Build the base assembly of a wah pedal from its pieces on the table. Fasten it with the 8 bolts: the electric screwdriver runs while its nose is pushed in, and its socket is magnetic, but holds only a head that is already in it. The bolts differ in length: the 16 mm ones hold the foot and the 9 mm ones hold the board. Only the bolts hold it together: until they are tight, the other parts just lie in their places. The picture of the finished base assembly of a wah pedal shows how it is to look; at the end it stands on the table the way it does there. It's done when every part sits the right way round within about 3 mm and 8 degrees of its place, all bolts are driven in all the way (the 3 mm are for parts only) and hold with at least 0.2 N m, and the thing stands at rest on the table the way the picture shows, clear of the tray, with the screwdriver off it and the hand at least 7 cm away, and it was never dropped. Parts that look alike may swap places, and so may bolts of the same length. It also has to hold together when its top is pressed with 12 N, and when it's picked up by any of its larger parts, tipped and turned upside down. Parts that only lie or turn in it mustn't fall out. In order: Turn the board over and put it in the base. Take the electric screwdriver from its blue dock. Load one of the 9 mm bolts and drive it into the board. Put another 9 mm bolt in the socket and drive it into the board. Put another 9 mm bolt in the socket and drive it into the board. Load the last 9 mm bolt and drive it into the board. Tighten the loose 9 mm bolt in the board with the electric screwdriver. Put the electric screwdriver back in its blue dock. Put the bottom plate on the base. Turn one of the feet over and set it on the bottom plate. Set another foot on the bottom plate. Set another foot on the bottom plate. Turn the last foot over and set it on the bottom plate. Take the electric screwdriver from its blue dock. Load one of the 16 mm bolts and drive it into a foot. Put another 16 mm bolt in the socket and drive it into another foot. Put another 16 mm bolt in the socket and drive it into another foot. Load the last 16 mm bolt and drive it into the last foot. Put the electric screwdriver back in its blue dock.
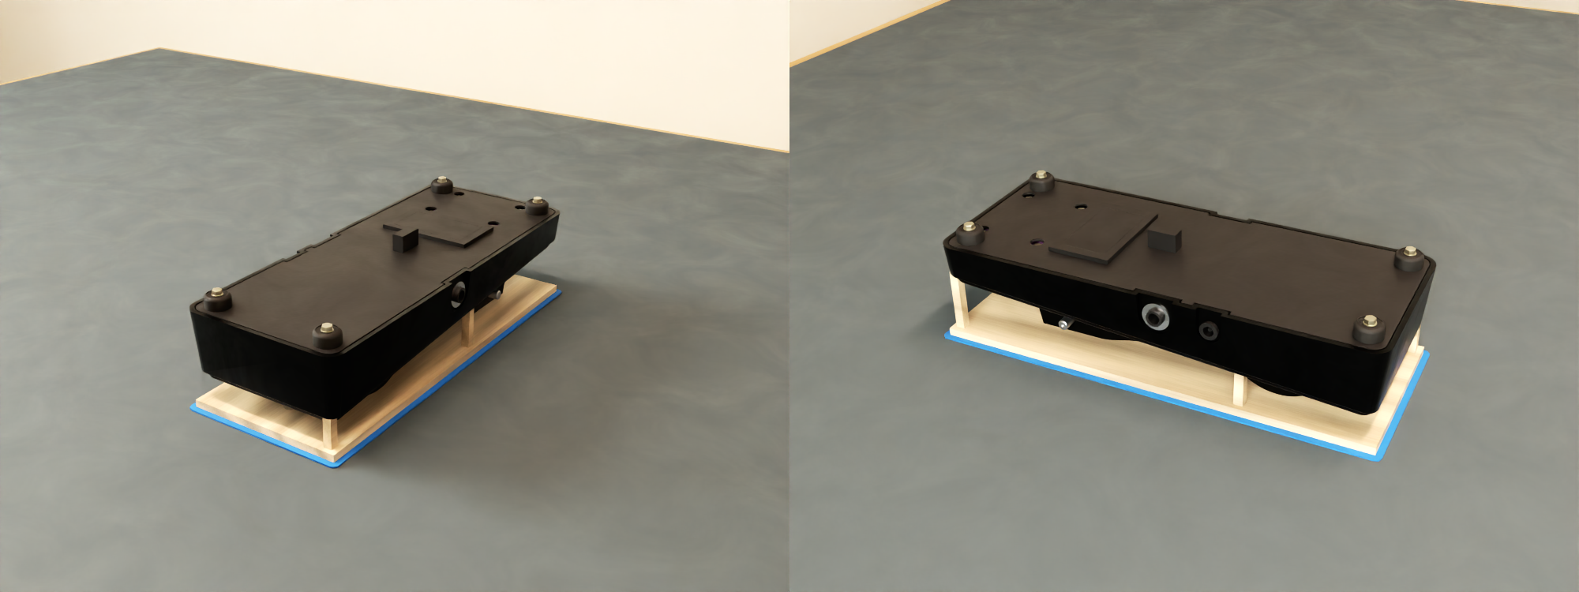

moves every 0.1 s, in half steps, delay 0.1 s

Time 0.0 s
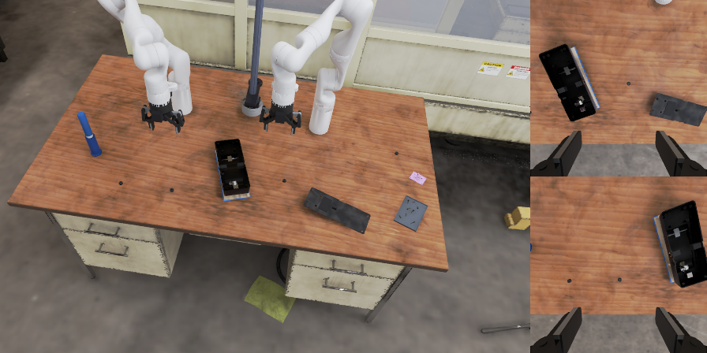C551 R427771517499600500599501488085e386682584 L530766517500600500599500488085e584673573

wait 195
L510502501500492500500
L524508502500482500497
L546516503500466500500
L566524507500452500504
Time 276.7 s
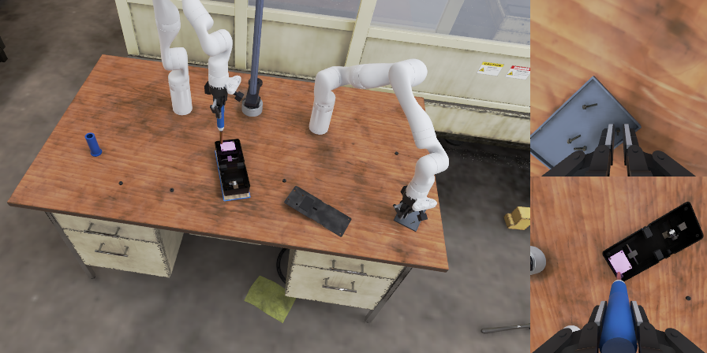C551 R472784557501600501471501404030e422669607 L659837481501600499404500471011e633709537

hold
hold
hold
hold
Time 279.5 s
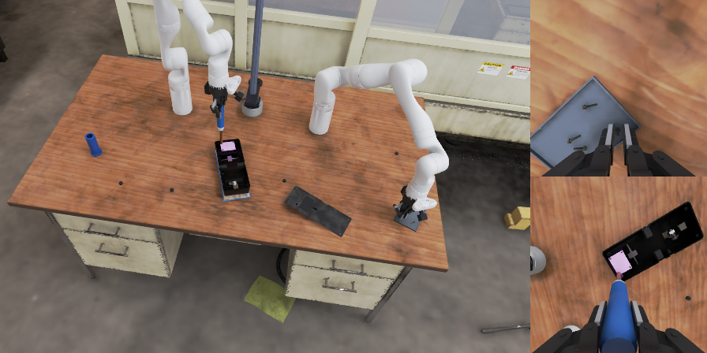C551 R472784557501600501471501404030e422669607 L659837481501600499404500471011e633709537

hold
hold
hold
hold
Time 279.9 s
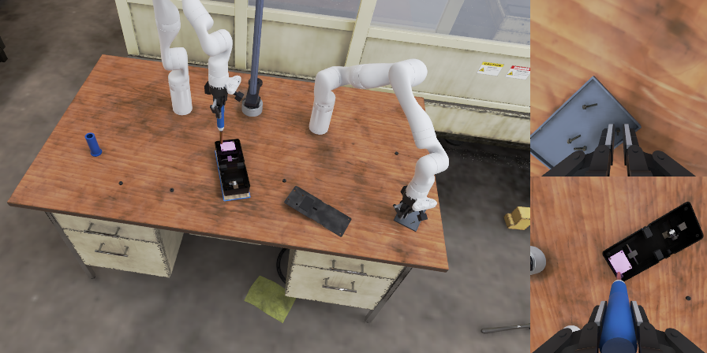C551 R472784557501600501471501404030e422669607 L659837481501600499404500471011e633709537

hold
hold
hold
hold
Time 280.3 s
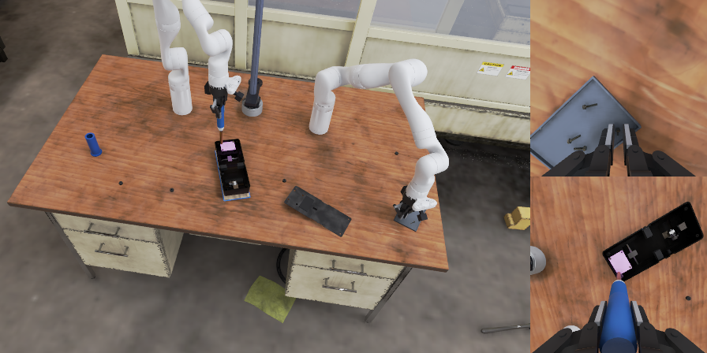C551 R472784557501600501471501404030e422669607 L659837481501600499404500471011e633709537

hold
hold
hold
hold
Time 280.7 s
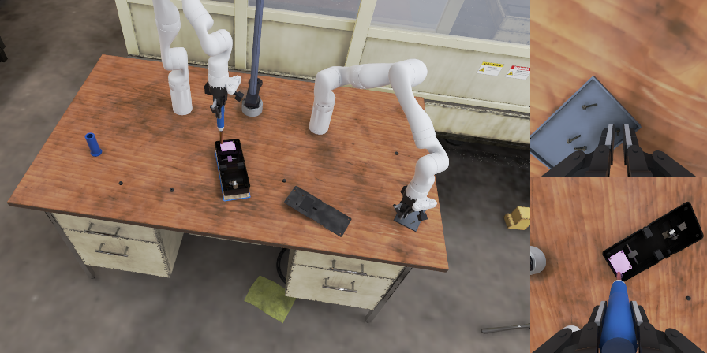C551 R472784557501600501471501404030e422669607 L659837481501600499404500471011e633709537

hold
hold
hold
hold
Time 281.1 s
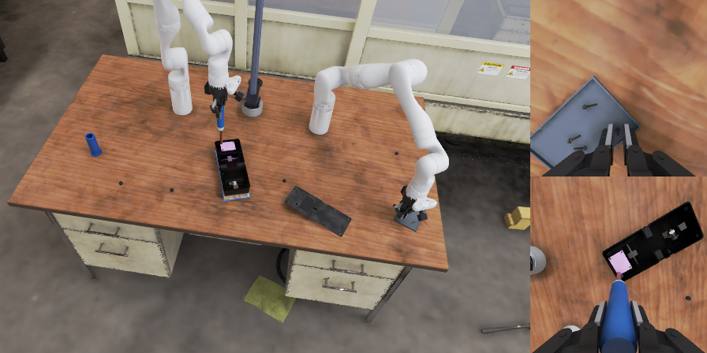C551 R472784557501600501471501404030e422669607 L659837481501600499404500471011e633709537

hold
hold
hold
hold
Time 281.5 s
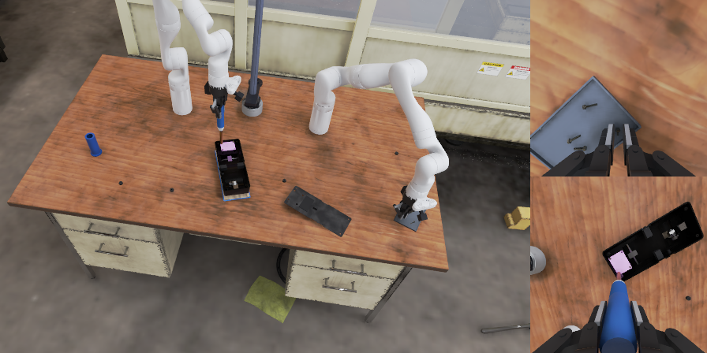C551 R472784557501600501471501404030e422669607 L659837481501600499404500471011e633709537

hold
hold
hold
hold
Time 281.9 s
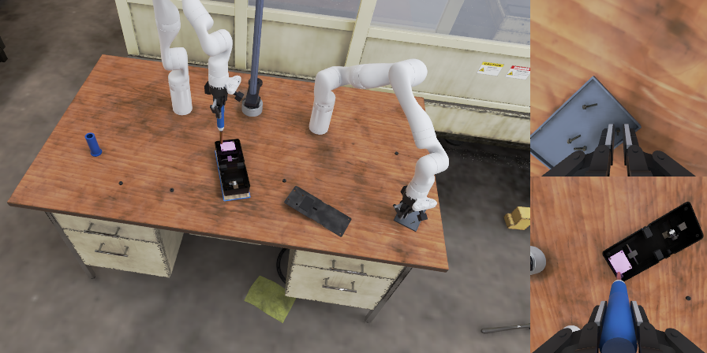C551 R472784557501600501471501404030e422669607 L659837481501600499404500471011e633709537

hold
hold
hold
hold
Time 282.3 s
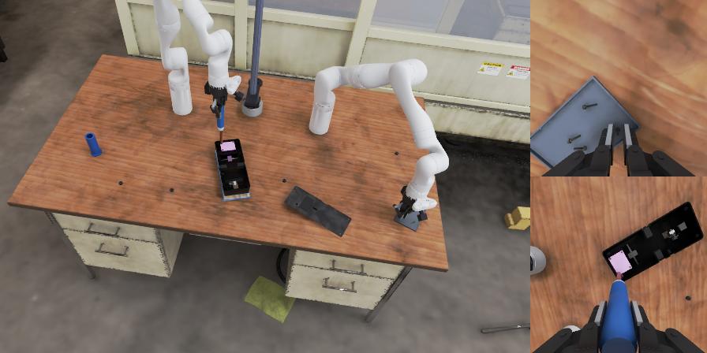C551 R472784557501600501471501404030e422669607 L659837481501600499404500471011e633709537

hold
hold
hold
hold
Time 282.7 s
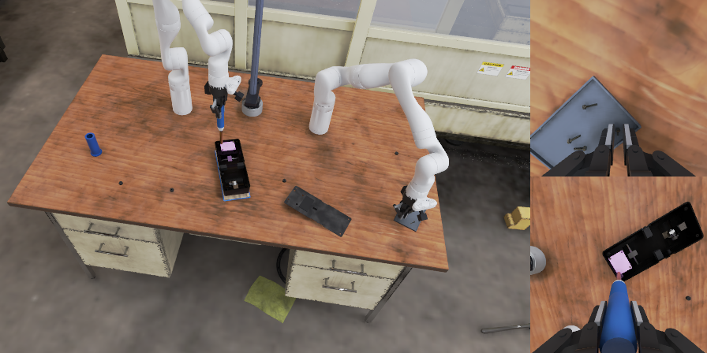C551 R472784557501600501471501404030e422669607 L659837481501600499404500471011e633709537

hold
hold
hold
hold
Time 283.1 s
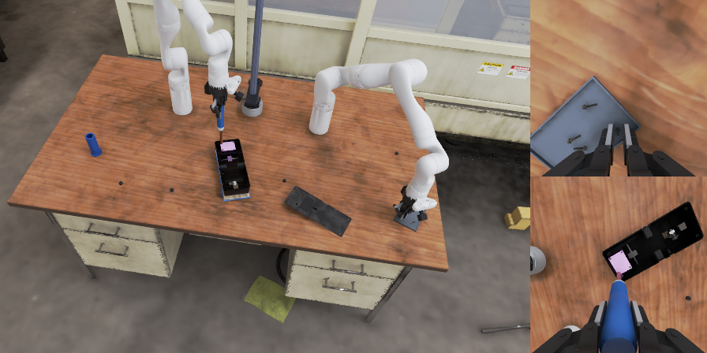C551 R472784557501600501471501404030e422669607 L659837481501600499404500471011e633709537

hold
hold
hold
hold
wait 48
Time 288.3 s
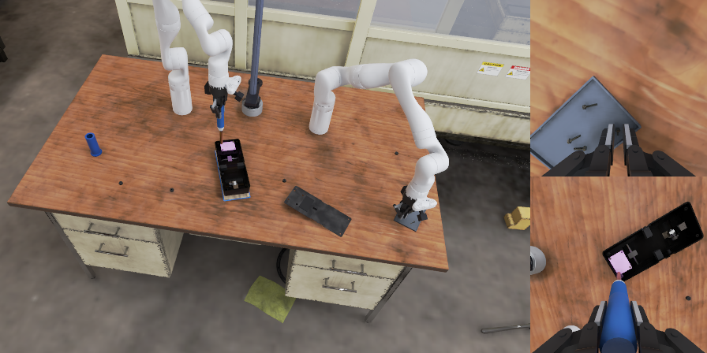C551 R472784557501600501471501404030e422669607 L659837481501600499404500471011e633709537

hold
hold
hold
hold
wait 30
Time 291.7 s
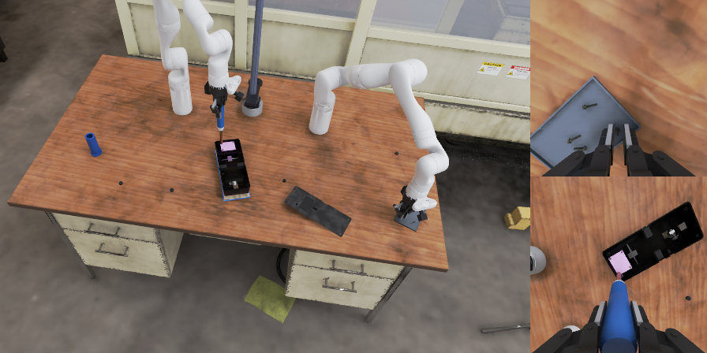C551 R472784557501600501471501404030e422669607 L659837481501600499404500471011e633709537

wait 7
R500500502 L500504500500498500500
R500488500 L500510500500494500500
R500476500 L500516500
R500466500 L500516500
R500464498 L500510500500498500500
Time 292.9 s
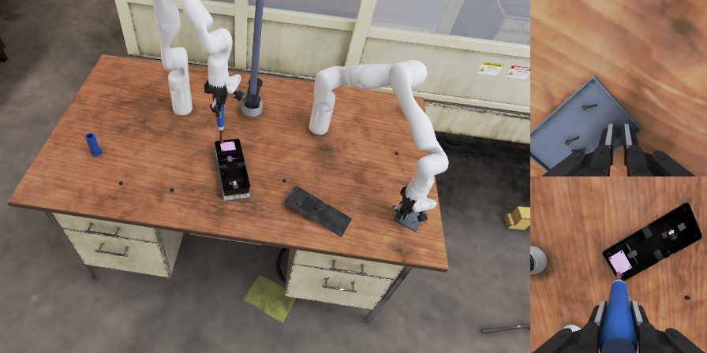C551 R472781557501600501471501404030e422669609 L659839481500600500405500468011e633711536

R500474500
R500484500
R500492500
hold
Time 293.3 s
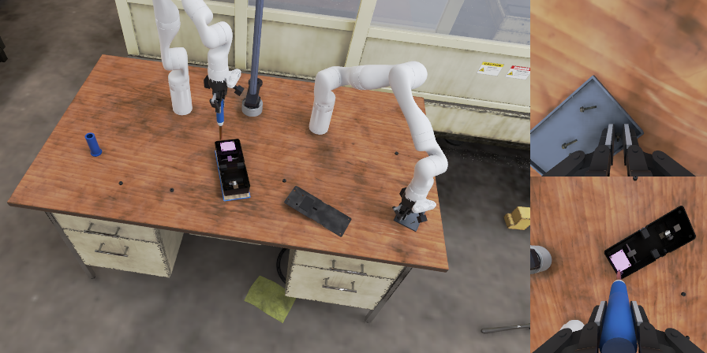C551 R472776557501600501471501404030e421668611 L659840481500600500405500468011e633711536

hold
L500502500500500500496
hold
hold
hold
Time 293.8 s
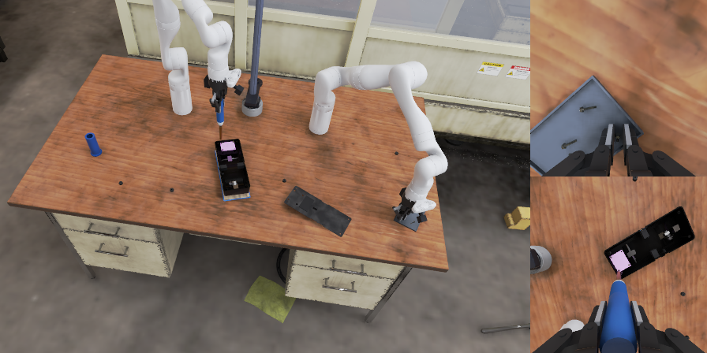C551 R472776557501600501471501404030e421668611 L659840480500600499405500468006e633711536

hold
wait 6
L502498500
L506488498
L514484497
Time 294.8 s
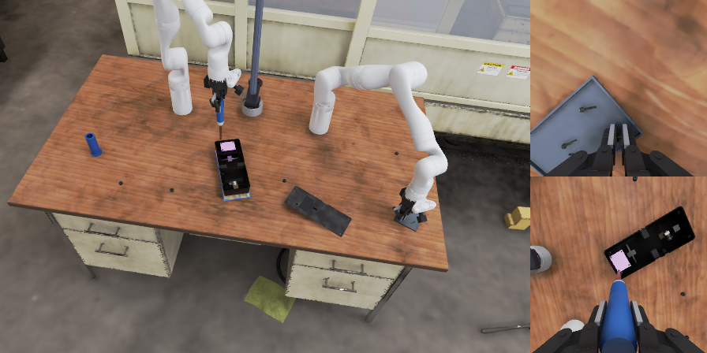C551 R472776557501600501471501404030e421668611 L659840481500600500405500468006e633711536

L525488494
L526502496
L518512497
L506512498
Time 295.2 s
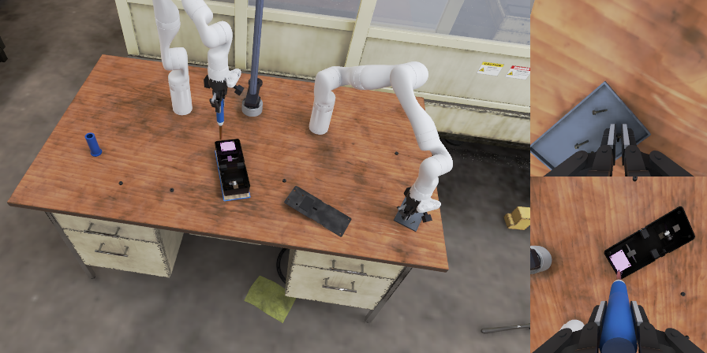C551 R472776557501600501471501404030e421668611 L663838480500600500405500468006e635712536

L500510500
L500504500
hold
hold
hold
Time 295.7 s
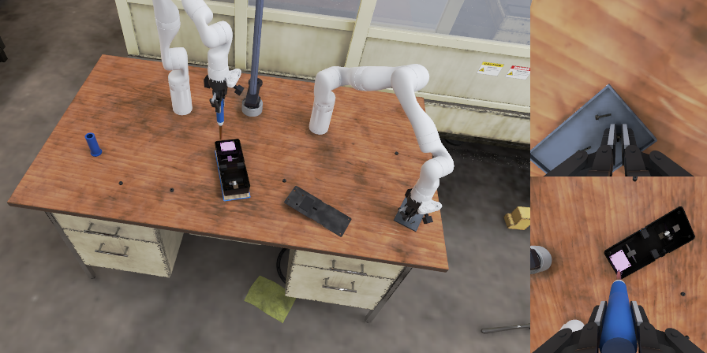C551 R472776557501600501471501404030e421668611 L664840480500600500405500468006e636713536

hold
L500500500500500500505
hold
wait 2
L500496500
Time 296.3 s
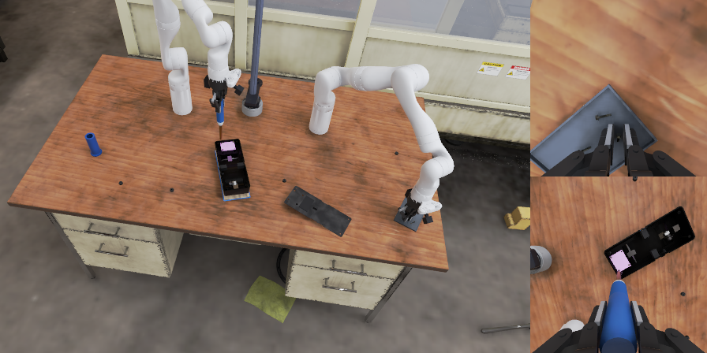C551 R472776557501600501471501404030e421668611 L664840480500600500405500468011e636713536

L500488502500502500500
L498480506500506500497
L497484516500510500500
L494494524502514500500
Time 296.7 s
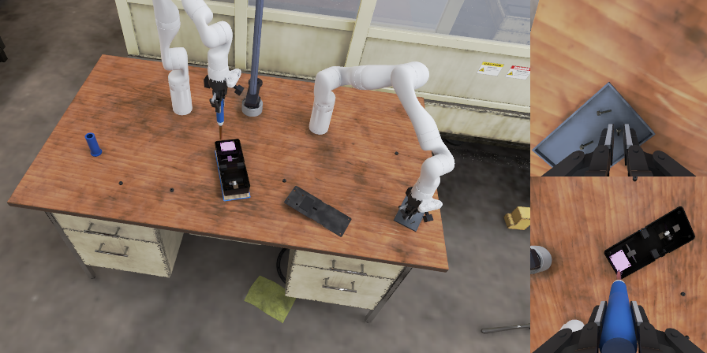C551 R472776557501600501471501404030e421668611 L664837481500600500404500471009e635711538

L496500522500512500500
L497500512500510500500
L499502508
hold
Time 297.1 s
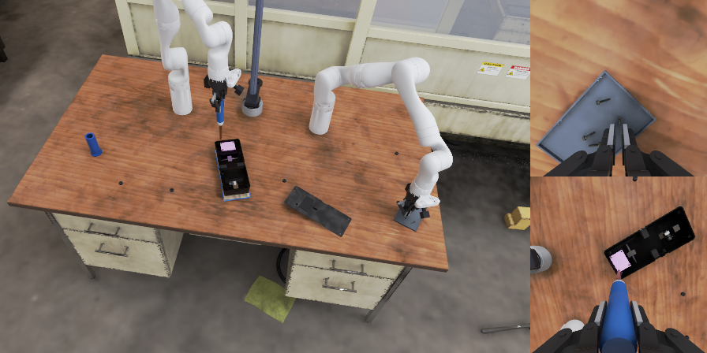C551 R472776557501600501471501404030e421668611 L663837484500600500402500478007e636709539

hold
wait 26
L500504502500504500500
L500510502500512500500
L500514504500514500500
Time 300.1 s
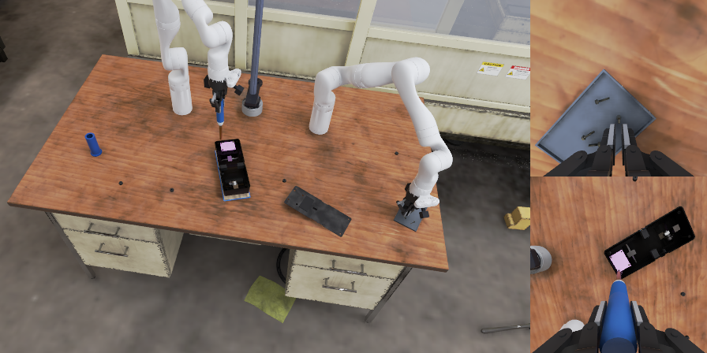C551 R472776557501600501471501404030e421668611 L663838484501600500402501480007e636709539

L500514504500510500500
L500510502
hold
L500502500
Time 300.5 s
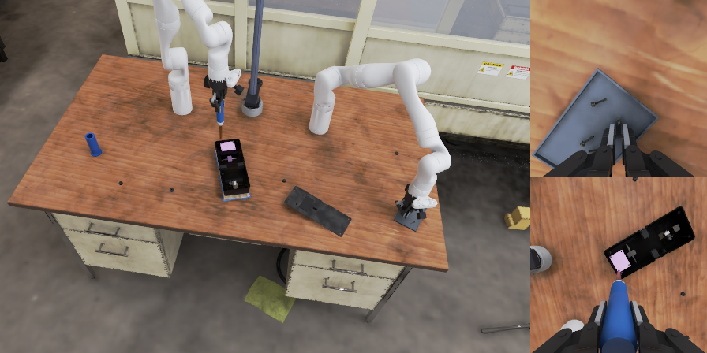C551 R472776557501600501471501404030e421668611 L663840485500600500401500486007e637710539

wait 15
L500500500
L500498500
L500498498
hold
L502500496
L500502498
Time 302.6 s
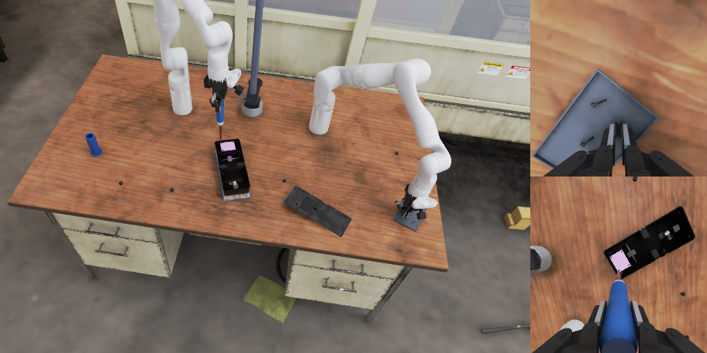C551 R472776557501600501471501404030e421668611 L663840485501600500401501486007e637710539

L500502500
hold
hold
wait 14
L500502500500500500497
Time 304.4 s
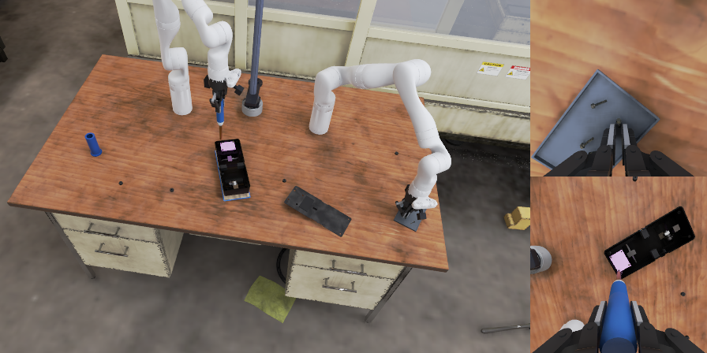C551 R472776557501600501471501404030e421668611 L663840485500600500401500486007e637711539

hold
hold
hold
hold
hold
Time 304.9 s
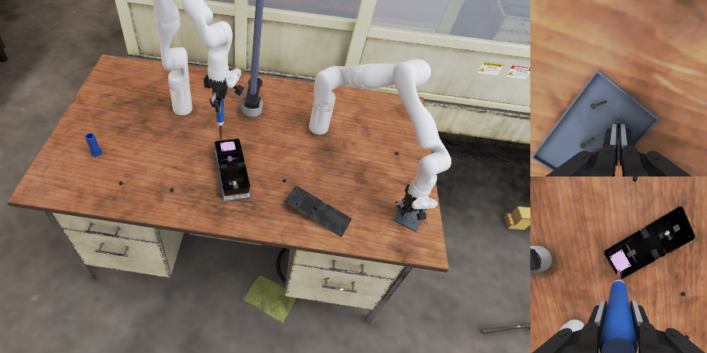C551 R472776557501600501471501404030e421668611 L663840485500600500401500486002e637711539

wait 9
R510498495500502498500 L498492500500502500500e505496508
R525498486498508494500 L496476502500504502500
R548498475499512488500 L482464505500512504500
R571498465499518482500 L459464513499528510500
R587496456500522478500 L434480527501542516500
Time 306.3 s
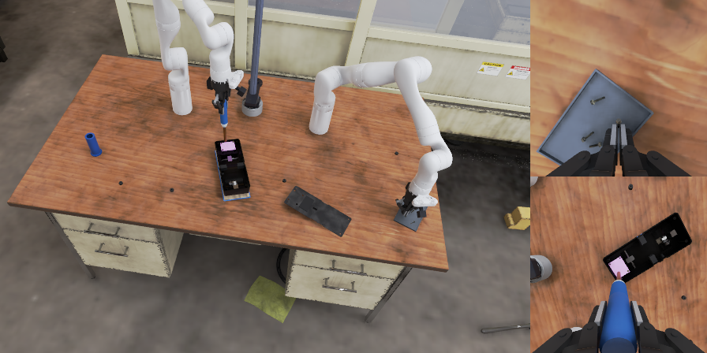C551 R479776553507600500465502406030e423669606 L660835486498600500400498493002e638707543

R594498449500524476500 L421492532499552520500
R596498445500526474500 L413500532496558522500
R596498445502526474500 L411502532494558524500
R596498445504526472500 L413500534490556523500
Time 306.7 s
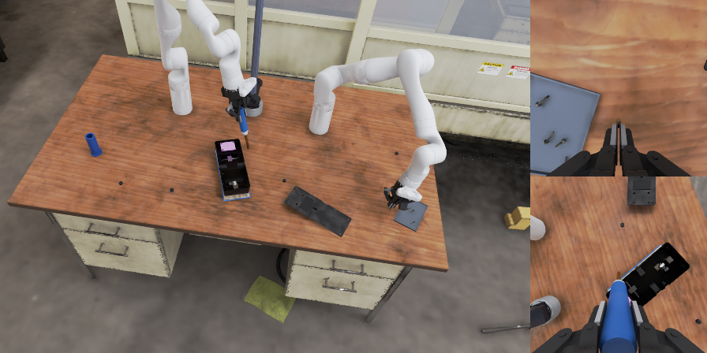C551 R499776543523597498450510414030e427672595 L644834492485599502406485531002e642705549

R596500447504524472500 L411502538488556523500
R596506449504524472500 L411502538486556525500
R594514449506524472500 L413500534486556525500
R590526448508526473500 L417500534484556525500
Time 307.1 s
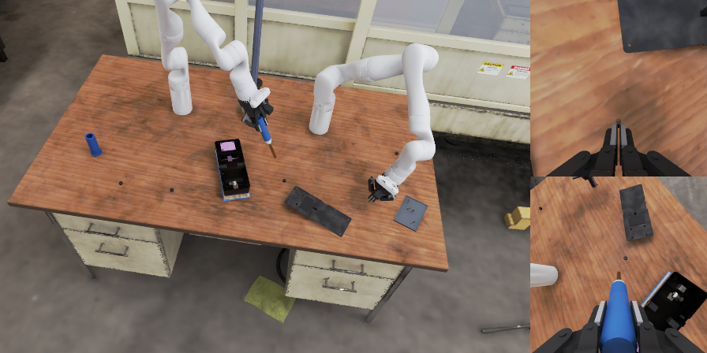C551 R519777532540591496439524425030e432677583 L625834500469595503430476567002e648706556

R588536450508524473500 L413500534482554525500
R585544456508522473500 L413502534480552525500
R581550458508520474500 L410502532476552526500
R573550465505516480500 L411502532474550526500
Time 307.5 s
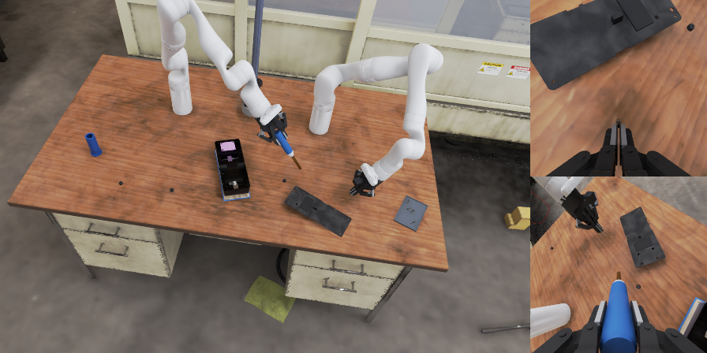C551 R537786522556583494433540438030e438685569 L607834506455589505466478592002e656711560

R560546474505510486500 L416504530474548524500
R545536485 L424504527476542522500
R527526492500502496500 L438504524481534519500
R514514499 L457502519485524515500
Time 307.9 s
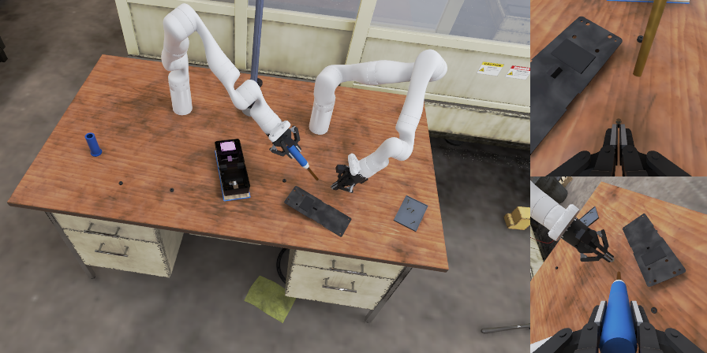C551 R548795518561579493433547443030e443691562 L591835512444583506498491600002e662718561

R504504498 L467500512489516511500
L483500507494508506500
R500498500
hold
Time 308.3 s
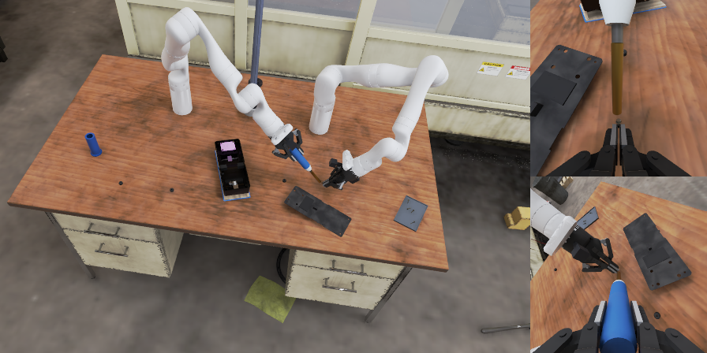C551 R550797518562578492433548443030e444693561 L584835514439579507512500599002e666724561

hold
L500500500
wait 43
R504498502
R506498502
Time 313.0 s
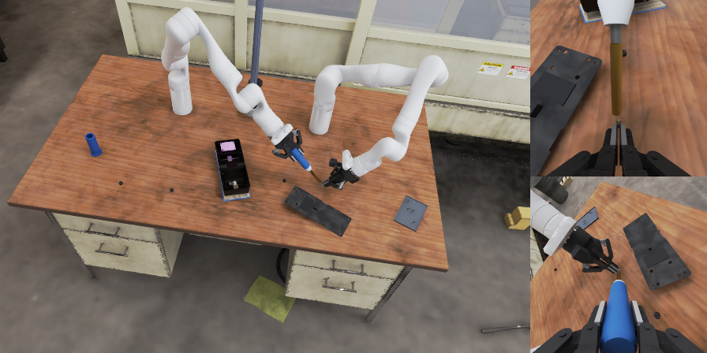C551 R550797517562578492433547443030e444693561 L584835514439579507511500599002e666724561

R508500503
R506502500
R504502500
R502500500
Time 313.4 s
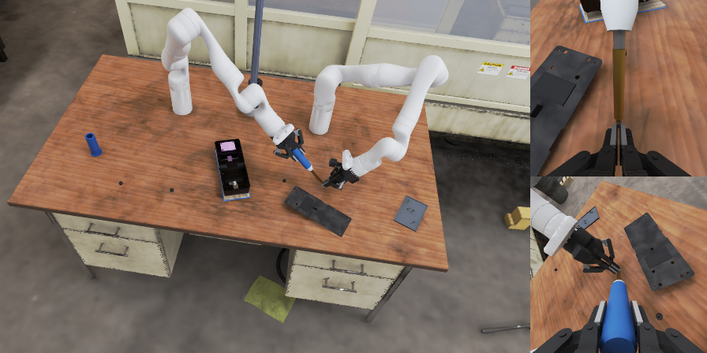C551 R551797518562578492433547443030e446693561 L584835514439579507511500599002e666724561

hold
R500500500
hold
hold
R502500500
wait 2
